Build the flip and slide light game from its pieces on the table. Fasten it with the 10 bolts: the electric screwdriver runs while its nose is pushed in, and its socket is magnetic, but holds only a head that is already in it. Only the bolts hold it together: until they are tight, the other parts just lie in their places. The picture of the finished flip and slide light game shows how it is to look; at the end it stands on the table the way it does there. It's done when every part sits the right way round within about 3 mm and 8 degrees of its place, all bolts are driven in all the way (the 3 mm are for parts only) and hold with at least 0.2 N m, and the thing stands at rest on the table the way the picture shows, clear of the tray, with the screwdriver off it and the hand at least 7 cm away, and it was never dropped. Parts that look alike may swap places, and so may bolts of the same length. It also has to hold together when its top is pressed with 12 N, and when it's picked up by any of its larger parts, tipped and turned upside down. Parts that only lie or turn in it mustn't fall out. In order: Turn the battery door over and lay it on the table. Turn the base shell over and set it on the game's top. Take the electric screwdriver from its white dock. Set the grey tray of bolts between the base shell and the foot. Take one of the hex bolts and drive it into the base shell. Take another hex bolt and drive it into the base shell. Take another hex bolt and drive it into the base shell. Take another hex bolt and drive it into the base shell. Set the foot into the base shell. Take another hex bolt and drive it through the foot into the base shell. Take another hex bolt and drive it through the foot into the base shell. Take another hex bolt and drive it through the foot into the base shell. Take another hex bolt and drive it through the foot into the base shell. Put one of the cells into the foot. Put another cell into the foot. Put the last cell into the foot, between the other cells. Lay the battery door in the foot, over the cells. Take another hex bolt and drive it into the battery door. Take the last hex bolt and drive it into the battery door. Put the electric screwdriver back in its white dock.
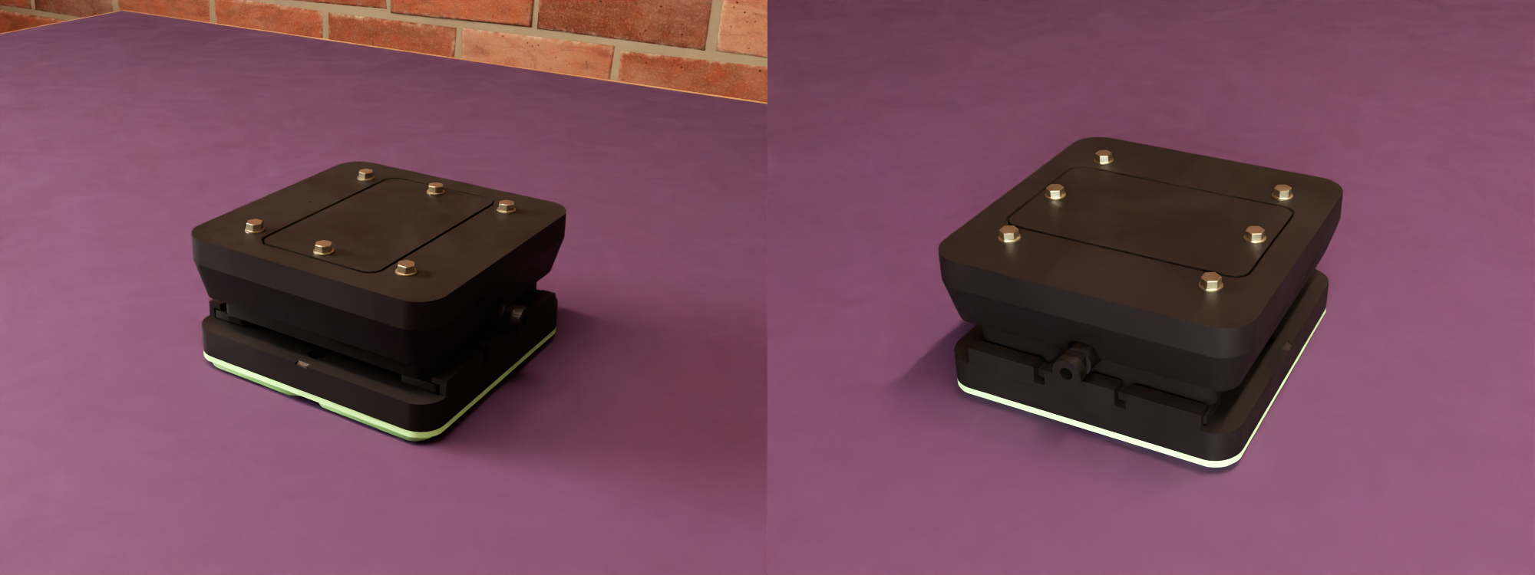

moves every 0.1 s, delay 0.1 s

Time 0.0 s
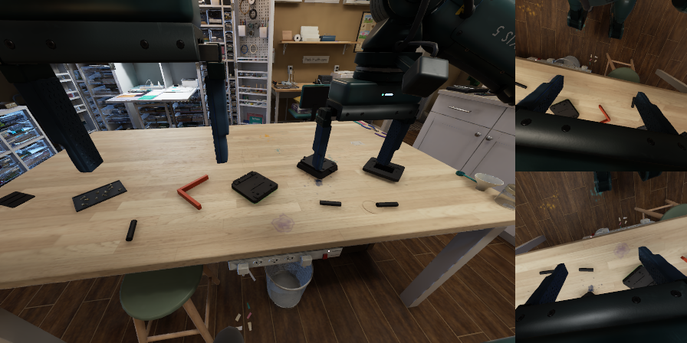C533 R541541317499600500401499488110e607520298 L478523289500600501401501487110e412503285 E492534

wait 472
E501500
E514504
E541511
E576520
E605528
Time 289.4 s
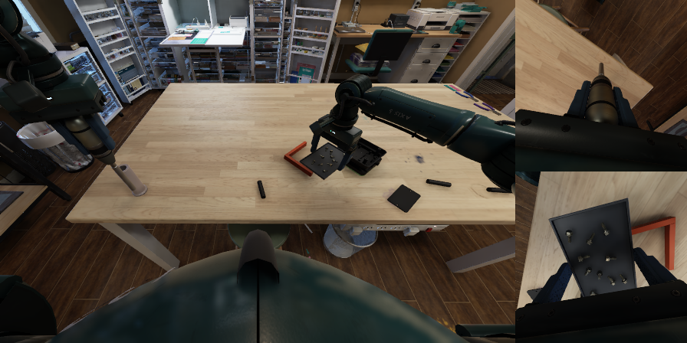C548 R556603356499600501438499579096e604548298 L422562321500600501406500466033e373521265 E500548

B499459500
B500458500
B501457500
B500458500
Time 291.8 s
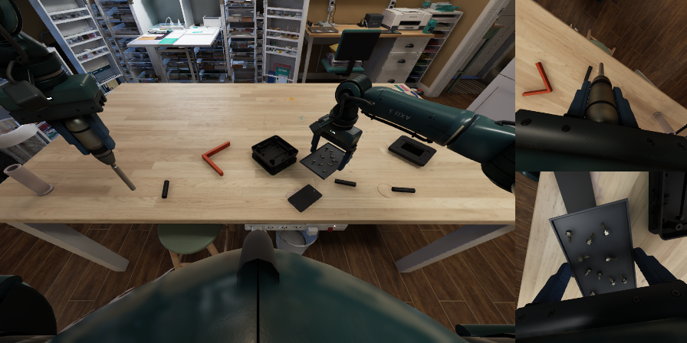C548 R556603356499600501438499579096e606548298 L422562321500600501406500466033e374521265 E500548

B500495500
hold
B503497500
B511491500
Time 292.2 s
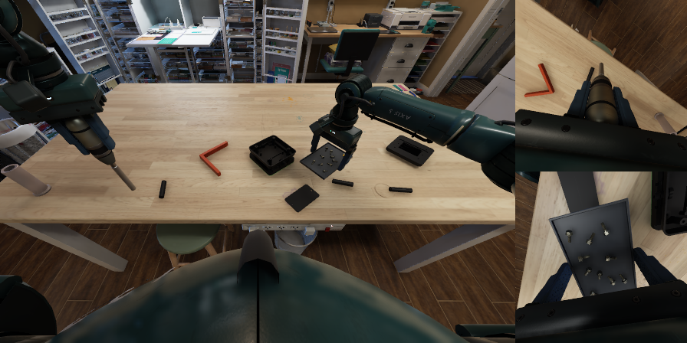C548 R556603356499600501438499579096e606548298 L422562321500600501406500466033e375521265 E500548

B520483500
B528476500
B534470500
B538467499
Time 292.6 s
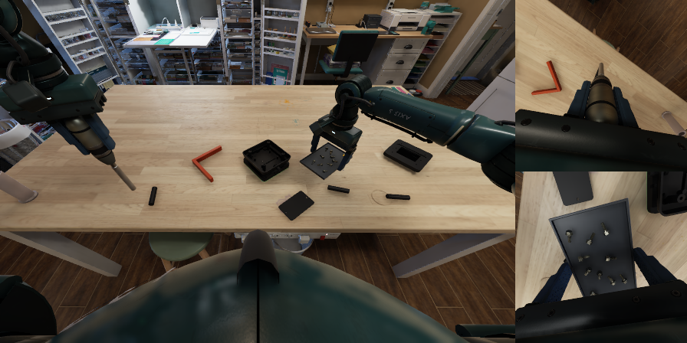C548 R557603356499600501438499579096e605548296 L422562321500600501406500466033e374521264 E500548

B540465499
B539467499
B536470500
B530474500
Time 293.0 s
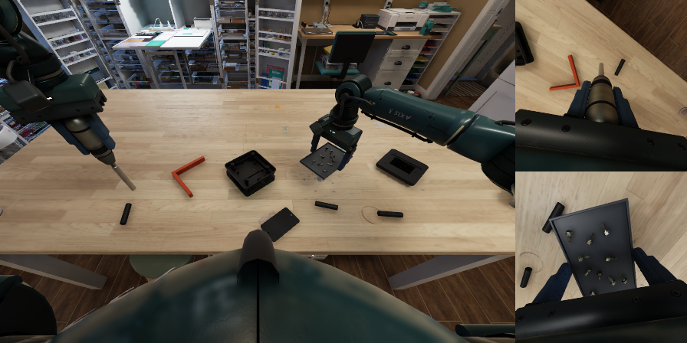C548 R556603356499600501438499579096e604548296 L422562321500600501406500466033e373521263 E500548

B524479500
B515487500
hold
hold
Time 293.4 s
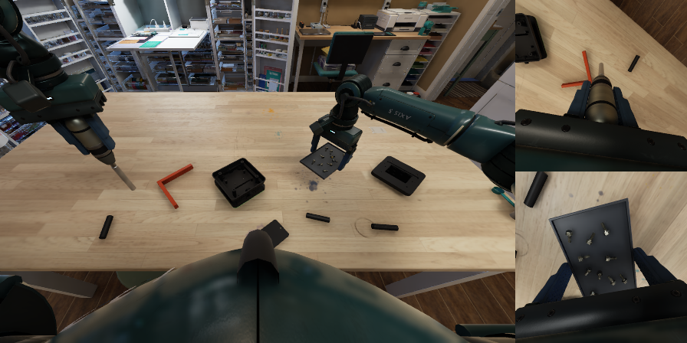C548 R556603356499600501438499579096e606548297 L422562321500600501406500466033e374521265 E500548

hold
hold
hold
hold
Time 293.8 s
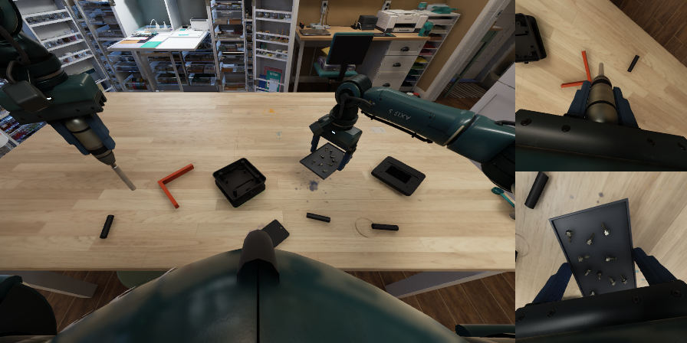C548 R556603356499600501438499579096e606548298 L422562321500600501406500466033e375521265 E500548

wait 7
R500499499
R500505499
R500513500
R499521501
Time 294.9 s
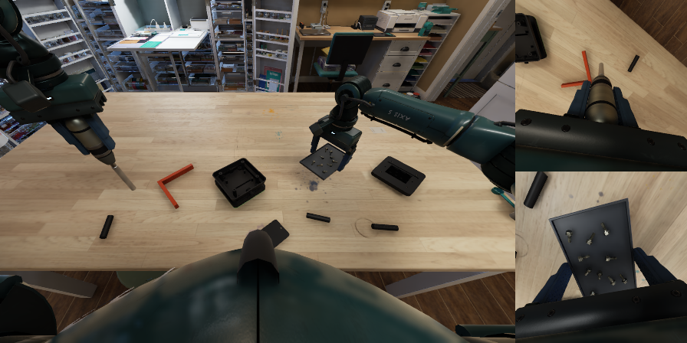C548 R557604356499600501438499579096e606549298 L422562321500600501406500466033e375521265 E500548

R499527501
R500532501
R501533500
R500529499
